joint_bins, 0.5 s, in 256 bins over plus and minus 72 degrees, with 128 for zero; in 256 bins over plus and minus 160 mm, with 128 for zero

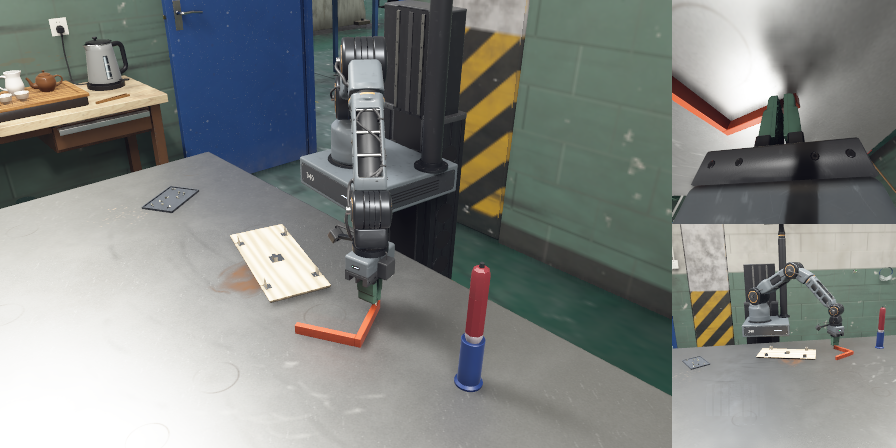R joints -56 54 81 0 46 -51, 358 445 801, 0 -1 -100, -95 -30 1, 5. Torso joints 480. Base. Camera 964 1217 1477, -50 -73 -47, -82 57 -2

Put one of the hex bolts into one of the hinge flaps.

128 128 128 128 128 128 14 128 128 128 128
